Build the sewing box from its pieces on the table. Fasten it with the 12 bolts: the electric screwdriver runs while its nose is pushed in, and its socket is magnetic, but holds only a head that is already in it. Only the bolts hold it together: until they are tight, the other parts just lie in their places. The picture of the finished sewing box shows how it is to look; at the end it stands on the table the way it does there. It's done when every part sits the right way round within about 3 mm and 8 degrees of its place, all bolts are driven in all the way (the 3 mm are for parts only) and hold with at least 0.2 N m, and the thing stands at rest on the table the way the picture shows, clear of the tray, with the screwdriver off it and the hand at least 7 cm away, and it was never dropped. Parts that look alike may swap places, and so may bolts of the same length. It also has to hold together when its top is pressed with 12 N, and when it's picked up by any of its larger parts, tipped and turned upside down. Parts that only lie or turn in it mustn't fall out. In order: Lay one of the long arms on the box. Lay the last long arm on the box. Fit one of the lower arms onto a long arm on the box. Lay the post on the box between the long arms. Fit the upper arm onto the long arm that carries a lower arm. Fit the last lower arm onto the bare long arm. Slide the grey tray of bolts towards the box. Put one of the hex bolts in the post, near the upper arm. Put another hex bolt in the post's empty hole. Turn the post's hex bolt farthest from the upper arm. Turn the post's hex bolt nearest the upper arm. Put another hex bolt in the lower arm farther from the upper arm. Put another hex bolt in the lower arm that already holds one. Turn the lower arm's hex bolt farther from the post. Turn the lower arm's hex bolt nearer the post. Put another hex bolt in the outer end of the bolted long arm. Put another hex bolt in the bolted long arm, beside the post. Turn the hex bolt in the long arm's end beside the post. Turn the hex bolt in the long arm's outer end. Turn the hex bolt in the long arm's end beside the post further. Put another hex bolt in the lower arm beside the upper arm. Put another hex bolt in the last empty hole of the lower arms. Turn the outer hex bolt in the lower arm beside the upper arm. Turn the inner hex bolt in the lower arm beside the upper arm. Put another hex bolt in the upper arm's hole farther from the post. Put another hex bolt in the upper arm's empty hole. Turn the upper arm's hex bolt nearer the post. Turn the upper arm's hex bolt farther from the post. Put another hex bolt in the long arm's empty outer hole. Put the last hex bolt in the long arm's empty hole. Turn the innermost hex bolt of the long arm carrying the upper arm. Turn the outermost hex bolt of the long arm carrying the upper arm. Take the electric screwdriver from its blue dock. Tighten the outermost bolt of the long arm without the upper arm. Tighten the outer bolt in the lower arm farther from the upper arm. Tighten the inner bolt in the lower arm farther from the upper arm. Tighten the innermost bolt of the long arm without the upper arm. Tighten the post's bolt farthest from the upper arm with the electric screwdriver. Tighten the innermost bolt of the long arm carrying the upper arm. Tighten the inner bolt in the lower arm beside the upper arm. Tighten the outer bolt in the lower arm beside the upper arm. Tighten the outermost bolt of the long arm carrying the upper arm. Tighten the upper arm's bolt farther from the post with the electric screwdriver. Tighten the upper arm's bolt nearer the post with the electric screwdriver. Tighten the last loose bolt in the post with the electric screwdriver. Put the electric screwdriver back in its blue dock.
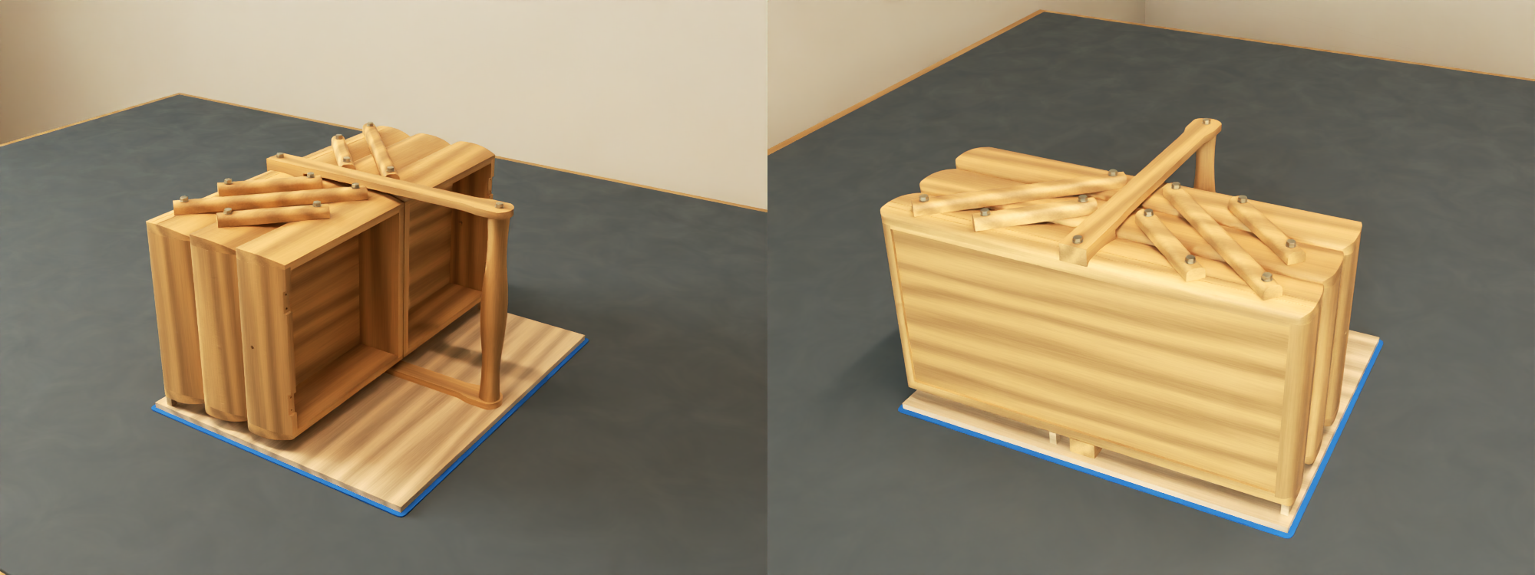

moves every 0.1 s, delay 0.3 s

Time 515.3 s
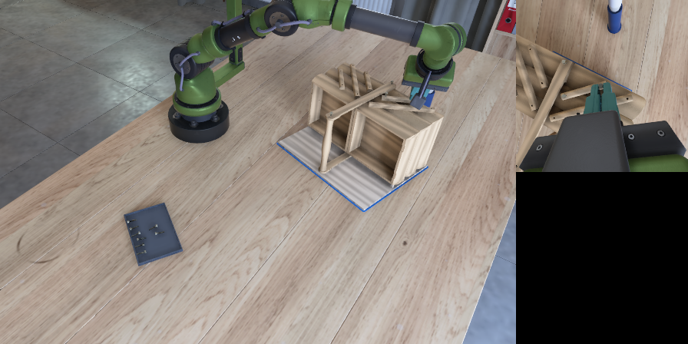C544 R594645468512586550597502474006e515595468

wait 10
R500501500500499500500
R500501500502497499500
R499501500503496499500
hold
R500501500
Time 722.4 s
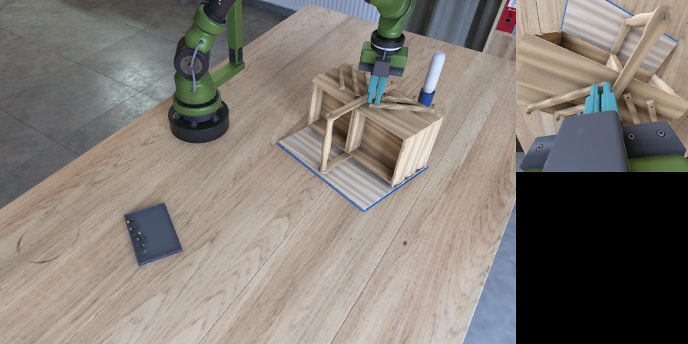C544 R568647466500600500404500529006e500572499

hold
R500500500500500500515
R500500500500500500514
hold
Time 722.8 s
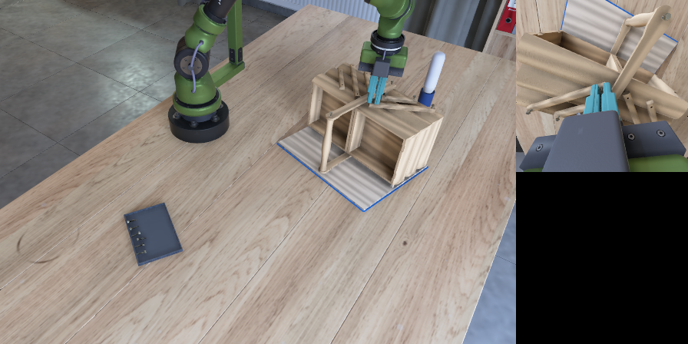C544 R568647466500600500404500528006e500572499

hold
hold
hold
hold
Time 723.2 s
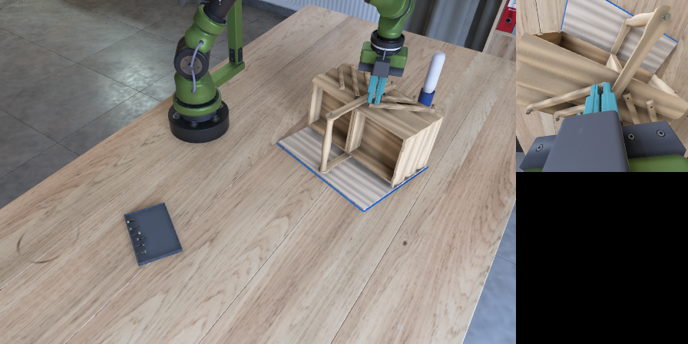C544 R568647466500600500404500528009e500572499

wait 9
R500500499500500500480
hold
hold
hold
hold
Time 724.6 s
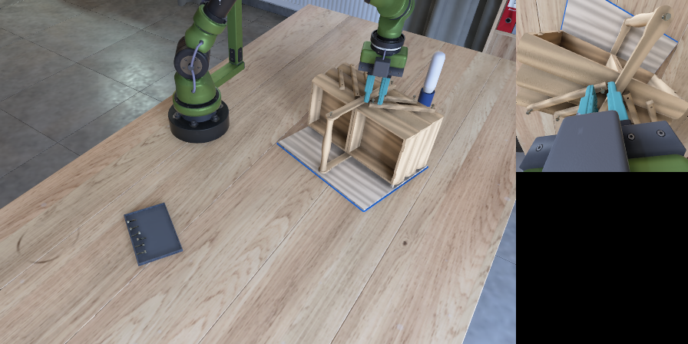C544 R568647466500600500404500528020e500572499

hold
hold
hold
hold
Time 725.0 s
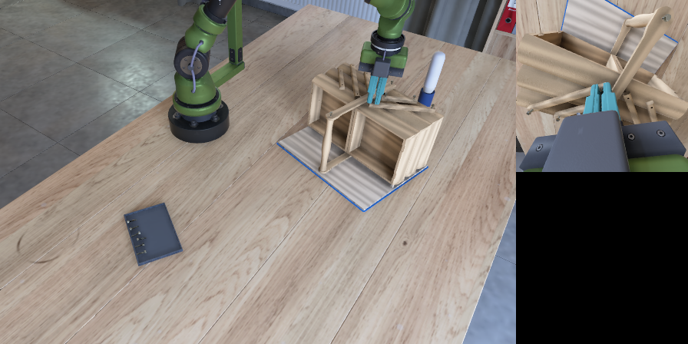C544 R568647466500600500404500528006e500573499

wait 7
R500501500
R500503500
hold
hold
hold
hold
hold
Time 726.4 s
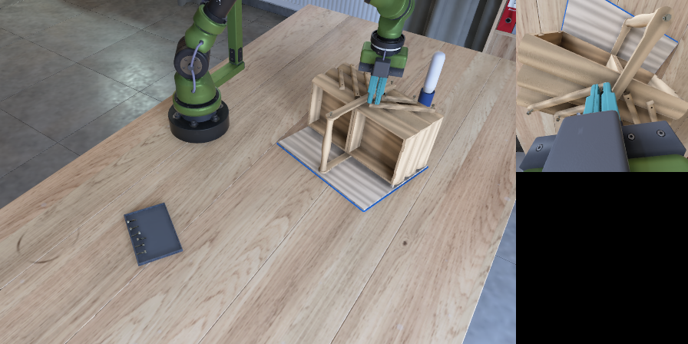C544 R568647466500600500404500528006e500573499

R499502500
R499502501
R500502501
R502503501
hold
R500502500
R500502499
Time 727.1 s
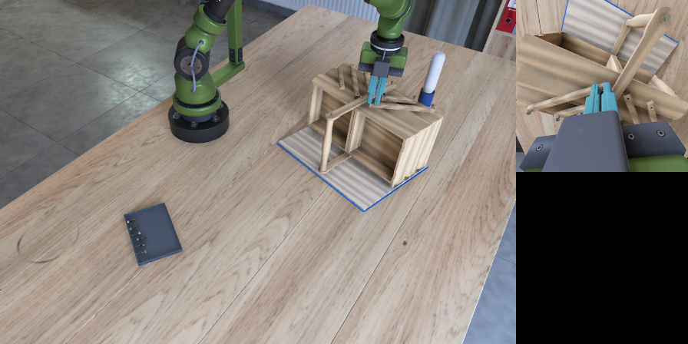C544 R568647466500600500404500528006e500572499

R499502498
R498503499
R497503499
R498502500
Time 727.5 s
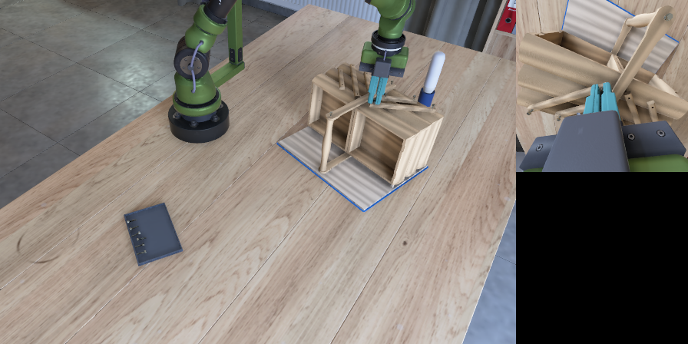C544 R569647465500600500404500528006e500573499

R498502501
R498503502500500500500
R500502501
R501502500
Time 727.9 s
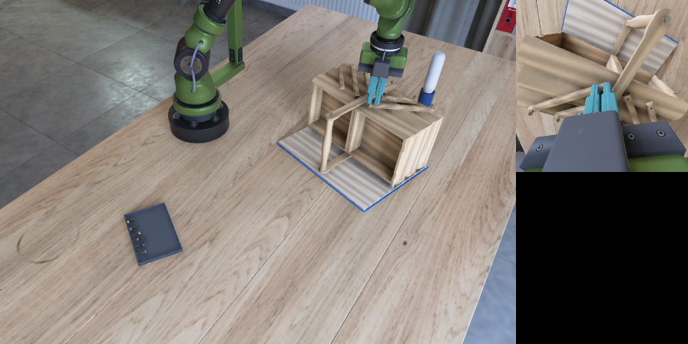C544 R568647465500600500404500528006e500572499

hold
hold
hold
R500502500
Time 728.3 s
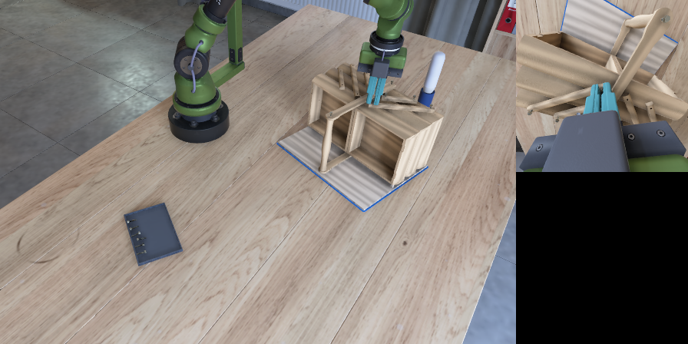C544 R568647465500600500404500528006e500572499

hold
hold
hold
hold
R501502501
